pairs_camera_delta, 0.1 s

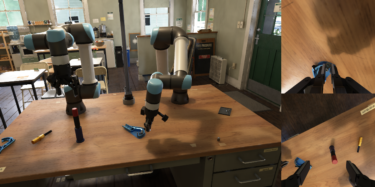R -359 0 941, 5 93 36, -96 -6 29, 85. L 46 189 1091, -9 83 55, -38 49 -79, 13. Camera 659, -4 -93 -37

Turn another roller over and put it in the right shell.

L: position x=-13 y=-4 z=+3 rotation rx=-3.5 ry=+0.6 rz=-8.0 grip=-13
